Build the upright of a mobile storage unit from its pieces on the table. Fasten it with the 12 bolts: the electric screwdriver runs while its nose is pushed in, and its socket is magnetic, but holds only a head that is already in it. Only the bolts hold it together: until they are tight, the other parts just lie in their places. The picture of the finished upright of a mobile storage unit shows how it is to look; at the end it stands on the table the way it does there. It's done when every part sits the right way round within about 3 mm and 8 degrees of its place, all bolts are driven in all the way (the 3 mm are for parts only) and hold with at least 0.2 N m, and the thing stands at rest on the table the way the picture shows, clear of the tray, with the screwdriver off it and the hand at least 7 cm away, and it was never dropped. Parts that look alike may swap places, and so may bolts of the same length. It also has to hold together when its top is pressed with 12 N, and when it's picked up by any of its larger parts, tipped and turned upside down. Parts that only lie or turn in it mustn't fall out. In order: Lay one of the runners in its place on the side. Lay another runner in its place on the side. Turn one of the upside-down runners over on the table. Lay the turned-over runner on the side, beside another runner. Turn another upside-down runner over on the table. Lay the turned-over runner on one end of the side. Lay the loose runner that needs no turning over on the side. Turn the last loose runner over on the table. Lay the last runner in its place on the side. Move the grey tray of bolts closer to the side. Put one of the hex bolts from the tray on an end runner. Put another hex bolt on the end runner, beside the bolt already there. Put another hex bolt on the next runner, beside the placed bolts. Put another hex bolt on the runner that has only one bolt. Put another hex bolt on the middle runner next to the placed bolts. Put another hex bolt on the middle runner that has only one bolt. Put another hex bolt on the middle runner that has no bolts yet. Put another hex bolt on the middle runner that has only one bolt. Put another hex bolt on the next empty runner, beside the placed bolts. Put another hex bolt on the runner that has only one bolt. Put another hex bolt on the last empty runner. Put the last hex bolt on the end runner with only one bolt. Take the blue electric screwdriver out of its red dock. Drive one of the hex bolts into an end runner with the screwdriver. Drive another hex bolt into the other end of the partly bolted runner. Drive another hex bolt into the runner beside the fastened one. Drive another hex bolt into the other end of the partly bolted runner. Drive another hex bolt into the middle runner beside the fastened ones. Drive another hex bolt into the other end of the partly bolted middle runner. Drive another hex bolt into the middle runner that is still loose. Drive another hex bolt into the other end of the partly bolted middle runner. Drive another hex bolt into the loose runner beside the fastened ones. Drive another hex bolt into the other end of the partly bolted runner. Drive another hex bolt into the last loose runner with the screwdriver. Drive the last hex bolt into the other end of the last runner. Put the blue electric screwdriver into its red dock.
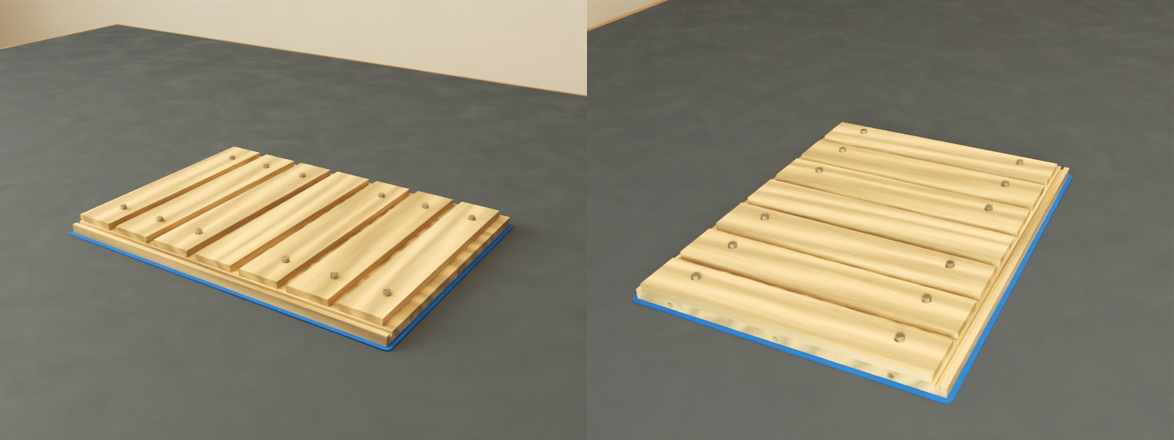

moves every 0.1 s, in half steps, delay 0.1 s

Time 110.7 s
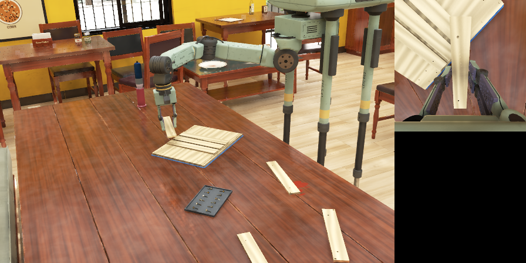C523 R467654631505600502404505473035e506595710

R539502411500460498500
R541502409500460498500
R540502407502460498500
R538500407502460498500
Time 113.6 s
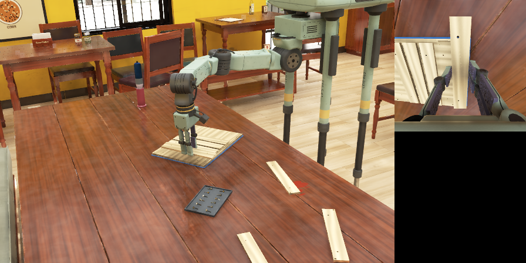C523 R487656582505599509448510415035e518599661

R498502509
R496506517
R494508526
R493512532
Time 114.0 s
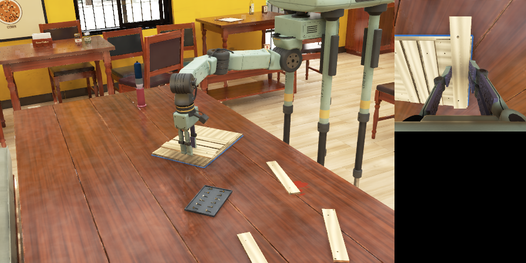C523 R487657586505600509448510415035e516599665

R490512539502500498500
R491514541
R492514539
R495514532
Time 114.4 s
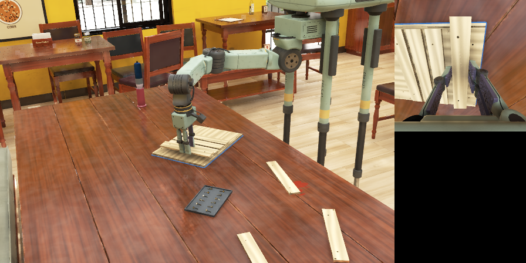C523 R485660594506599509448511415035e512600674

R495512522502500500500
R497512513
R499508504
hold
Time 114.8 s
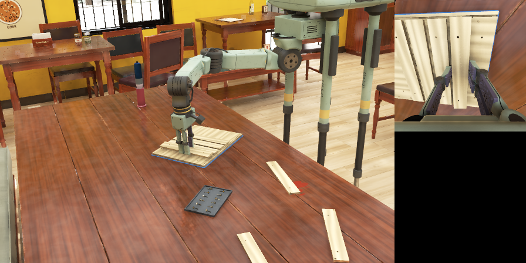C523 R484662598506599510448512415035e511600677

R500502500
hold
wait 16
R500502498
hold
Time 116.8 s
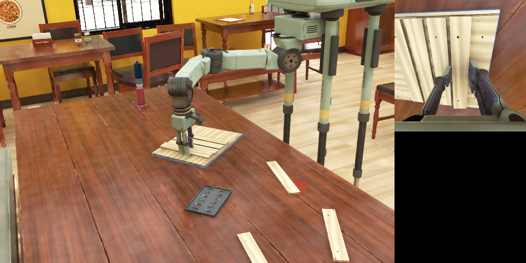C523 R484663598506599510448512415035e511601677

R500502498
R500502500
R500504500
R500504500
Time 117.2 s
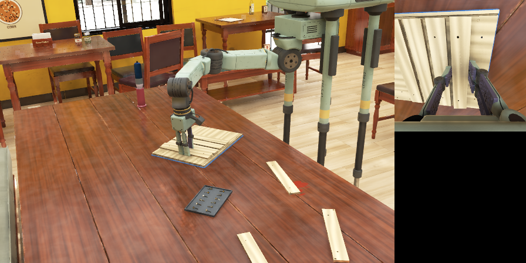C523 R484663597506599510448512415035e511601676

R500504500
R500500500
hold
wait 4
R500500500500500500514
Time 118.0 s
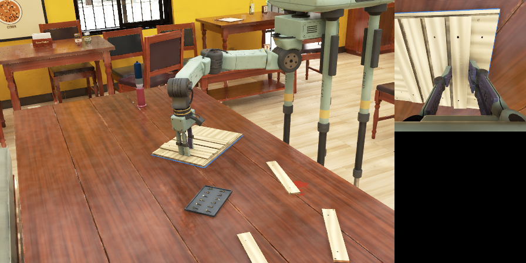C523 R484663597506599510448512415035e511601676

R500500500500500500506
hold
hold
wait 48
R500496500
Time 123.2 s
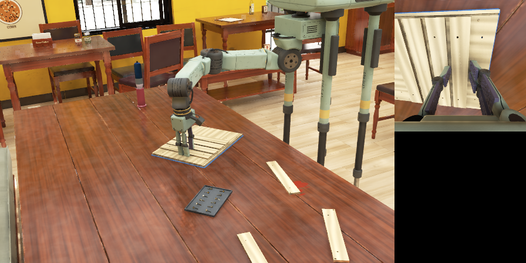C523 R484663597506599510448512415041e511601676

R500488500
R500476500
R500468500
R500464500
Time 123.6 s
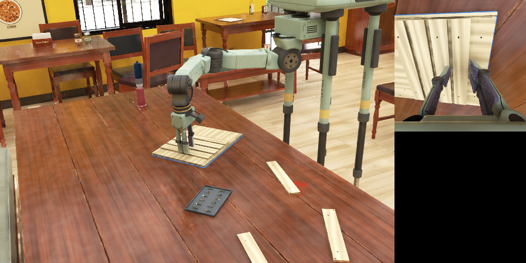C523 R484659597506599510448512415041e511599676

R500466500
R500474500
R500484498
R500492498
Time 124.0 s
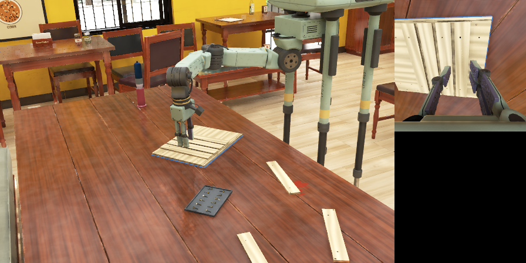C523 R484653597506599510448512415041e512596676

hold
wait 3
B500501500
B502505500
R500500500 B504512500
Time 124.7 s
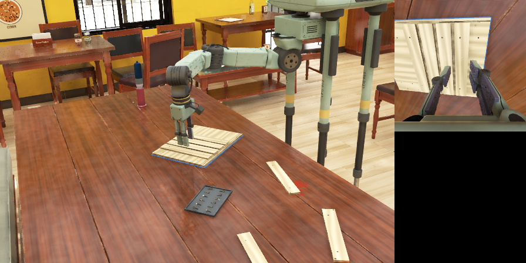C523 R484653597506599510448511415041e512596675

B506518500
B507524500
B509528500
B511532500
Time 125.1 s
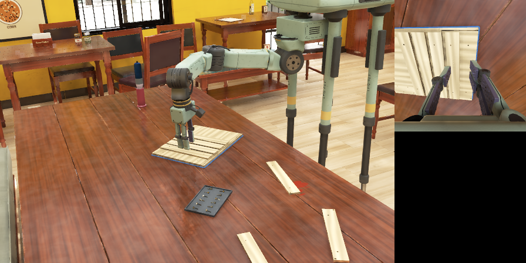C523 R485653586506599510448511415041e513596665

B512535500
B512538500
B513541500
B513541500
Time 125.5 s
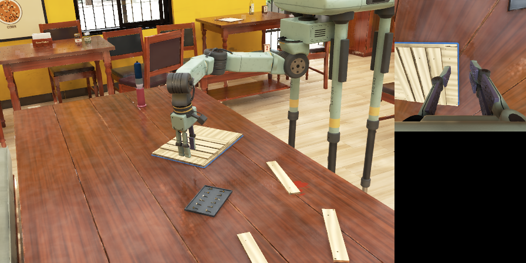C523 R487653569506599510448512415041e514596648

B513541500
B513540500
B513538500
B512536500
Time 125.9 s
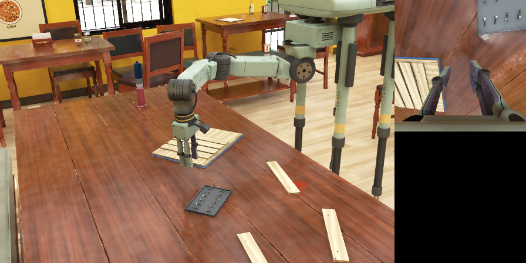C523 R488653553506599510448512415041e516596634

B510532500
B509528500
B508523500
B506517500
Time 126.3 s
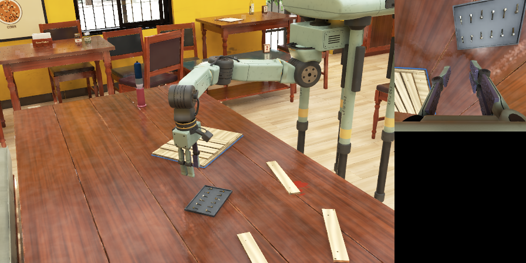C523 R490653537506599510448512415041e517596616

B504512499
B502506500
hold
hold
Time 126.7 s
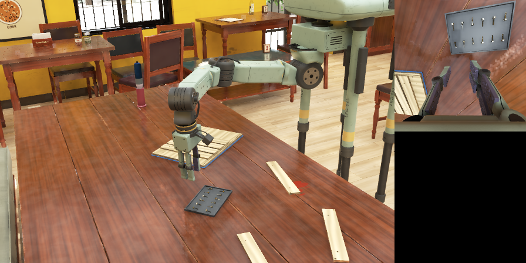C523 R490653534506599510448512415041e517596612

hold
hold
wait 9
R502500500
R513500501500504500500
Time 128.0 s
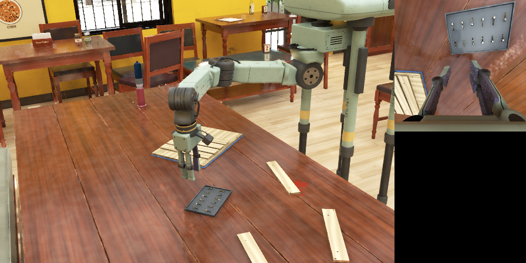C523 R490653534506599510448512415041e517596613

R525500502498508500511
R542498503498514500500
R560498503498520502500
R576498501498524502500
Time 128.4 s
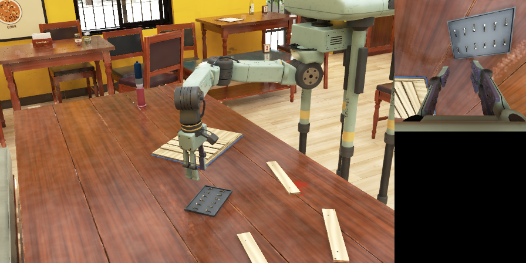C523 R497653534506599508441510420052e516595617

R586496501496528501500
R591498502496528501500
R591500504498528502500
R594500505498530502500
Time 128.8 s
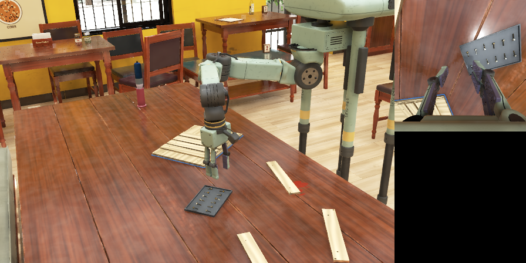C523 R516652535505600505426507433052e515592622

R592496506496530501500
R590496506498530500500
R591496504498530502500
R593498502498530502500
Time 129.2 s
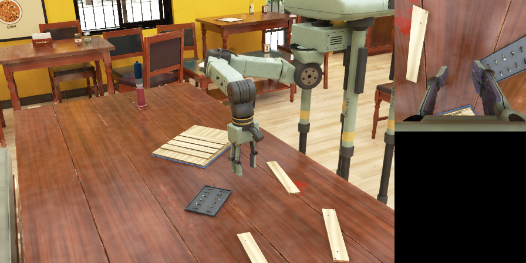C523 R536652536504600502412504452052e516589623

R595500503498530502500
R587500505498528502500
R581502506498526502500
R564506504498522502500
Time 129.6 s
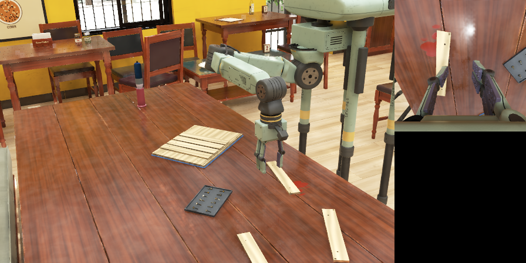C523 R556652537501600500404501472052e518584618

R547508500500516500500
R529510500
R512510499500504500500
R504506499500502500500
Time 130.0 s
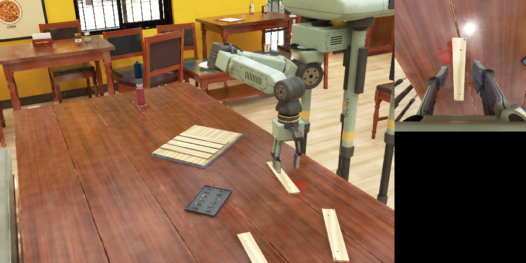C523 R565654537500600500402500482052e520583615

hold
hold
hold
hold
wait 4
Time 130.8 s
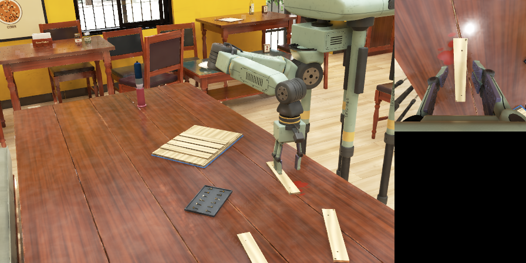C523 R565654537500600500402500482052e520584615

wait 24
R499502496
R501504487
R504510474500500500503
R507516457
R508522447500500500497
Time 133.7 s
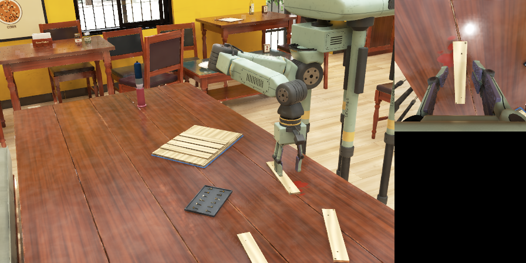C523 R566656533500600500402500482056e521585609

R510528446
R510530453
R505528468
R502524481
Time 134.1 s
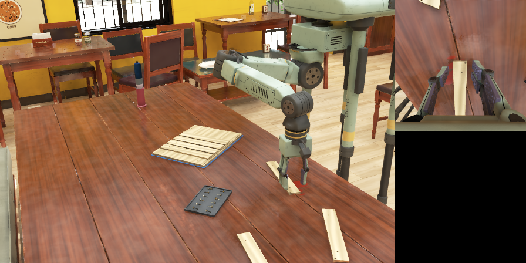C523 R568662522500600500402500482051e525589600

R501518494
R500514498
R500510500
R500506500
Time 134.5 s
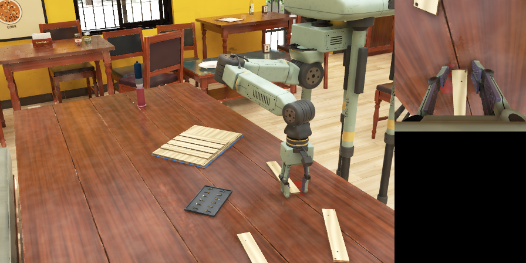C523 R568665521500600500402500482051e525591599

hold
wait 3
R500500500500500500475
hold
hold
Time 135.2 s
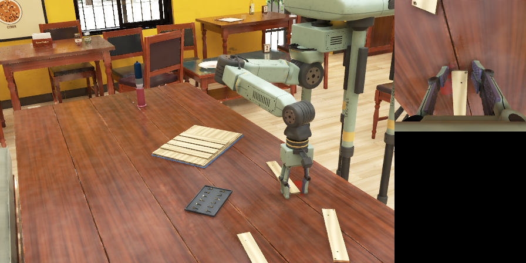C523 R568666521500600500402500482048e525591599

hold
hold
hold
hold
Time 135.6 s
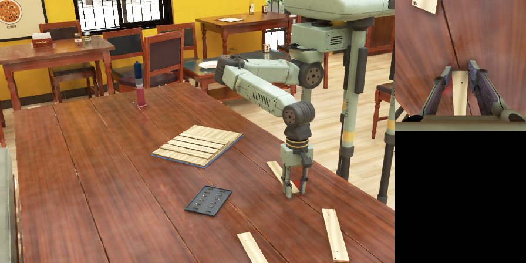C523 R568666521500600500402500482035e525591599

hold
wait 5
R500494502498500500500
R500480502496500499500
R498462500489500498500
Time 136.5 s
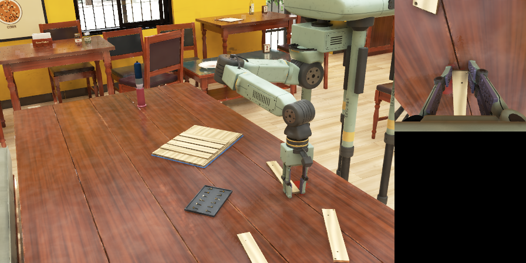C523 R568664521500600498402500482035e524590600

R498440500481500496500
R493424497472500494500
R488416494463500492500
R484418493459500491500
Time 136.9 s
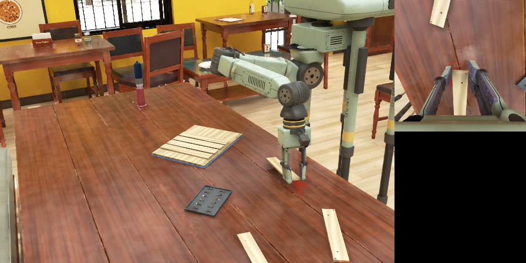C523 R567649520504597478402500482035e520585613

R482420492455500492500
R481424490453500492500e474522586
R481428490453500490500
R480436492455498490500
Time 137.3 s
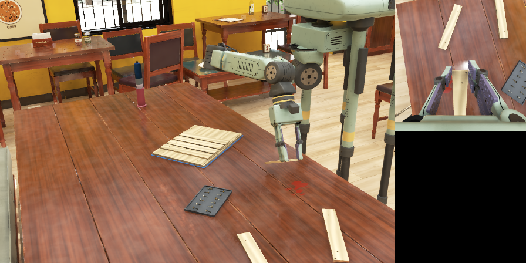C523 R563632518510584446402500482035e514589631

R479438490453500490500
R481446490453500492500
R481454490451500491500
R482462492451500491500
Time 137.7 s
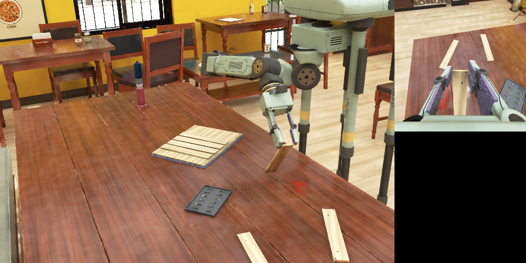C523 R558620516515558420402500482035e512601646

R482468492453500490500
R482476492453500490500
R481486490453500492500
R484498491457500493500
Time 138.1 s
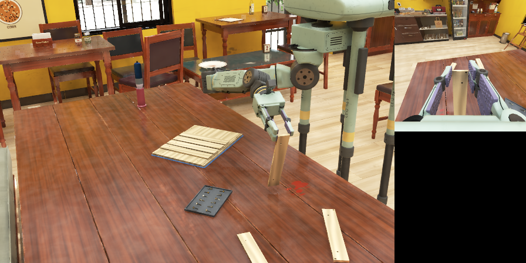C523 R554614515518525405402500482035e513624654

R488508492468500493500
R492512494476500495500
R495512497
R498508498496500499500
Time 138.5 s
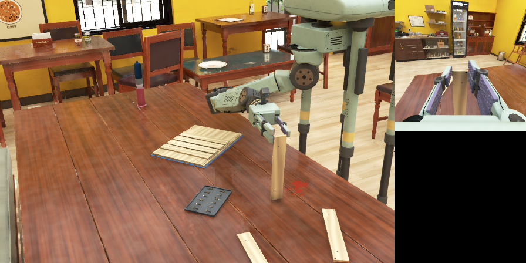C523 R552616514518507402402500482035e518640656

R500504500
hold
hold
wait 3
R500502500
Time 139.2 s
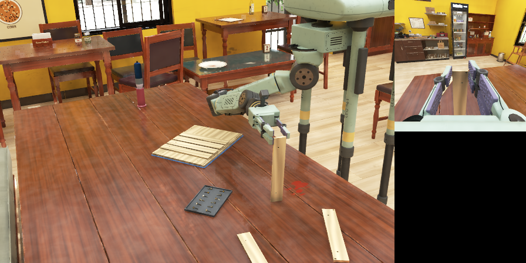C523 R552616514518506402402500482035e518641656

R500504500
hold
R500500500
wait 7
R498502502
R498504509502500500500
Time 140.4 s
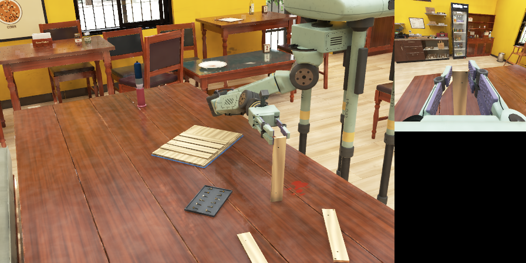C523 R552616514518506402402500482035e518641656

R496506517504500501500
R494508528509500502500
R493508534513500501500
R492508537523500503500
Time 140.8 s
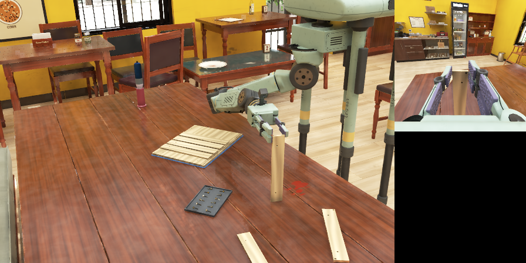C523 R551616518518509402402500482035e518637663

R490510539536500506500
R490510537545500508500
R491510533549500509500
R494510526549500509500
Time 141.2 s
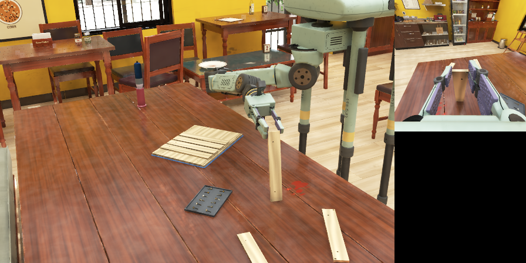C523 R550617527517534408402500482035e515609669

R495510524549500509500
R497512521551500509500
R496512519551500509500
R498512519549500509500
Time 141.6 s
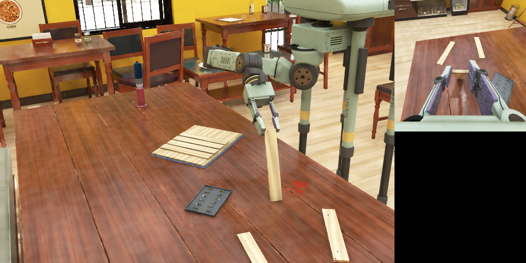C523 R549618532514566426402500482035e516589662

R498512519550500511500
R499514521550500511500e509446432
R497518523549500509500e500480426
R496520526549500509500e497498425
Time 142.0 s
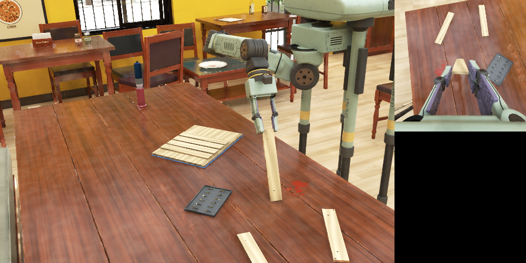C523 R548620537508588454402500482035e517578649

R494524528549502509500e500498426
R493530534543502509500e499506441
R491538541539500508500
R490548547530500506500
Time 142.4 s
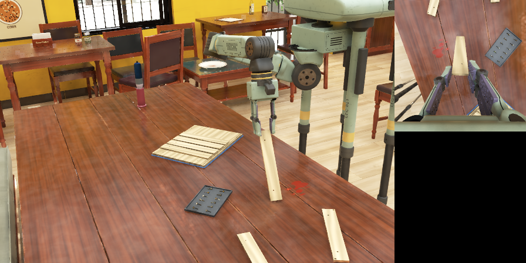C523 R547625544503599485402500482035e517579637

R491552549524500505500
R490554547513500503500
R489558543506500501500
R490562539
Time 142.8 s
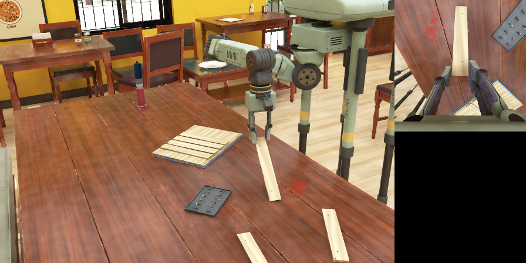C523 R545637554500600499402500482035e516581641

R493564534e489536533
R494562528
R495560522
R498556517
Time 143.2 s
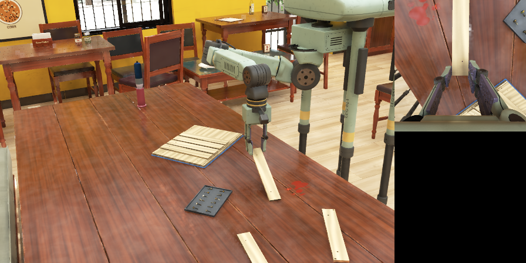C523 R543651561500600500402500482035e514589647

R499554513
R500544508
R500532502
R502526500
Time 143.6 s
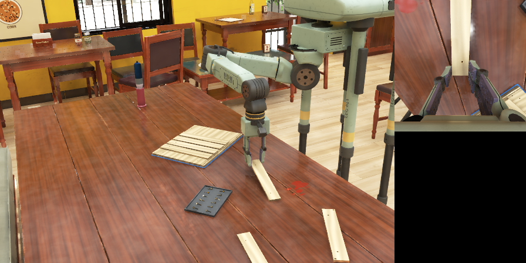C523 R543661563500600499402500483035e513593648

R502522500
R500518502
R500514502
hold
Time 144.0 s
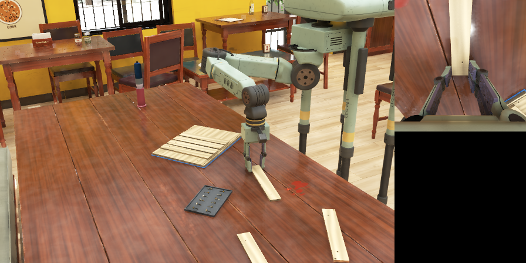C523 R543666563500600499402500482035e512595648

hold
R500504500
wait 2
R500504500500500500517
hold
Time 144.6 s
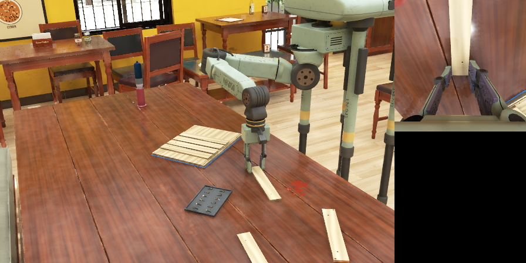C523 R543666563500600499402500482035e512595648

hold
hold
hold
R500500500
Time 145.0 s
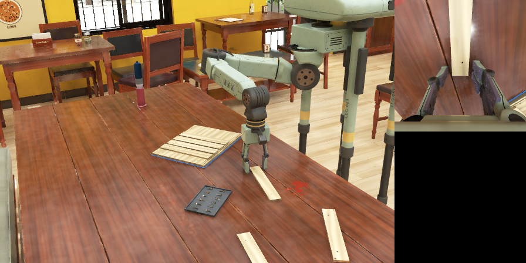C523 R543666563500600499402500482052e512595648

hold
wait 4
R500496500
R500488500
R499478496
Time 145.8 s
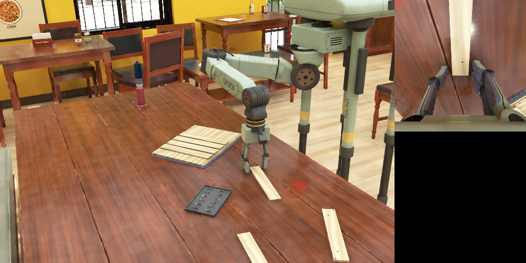C523 R543665563500600499402500482052e513594648

R501468487
R504460474
R509462457
R511466438
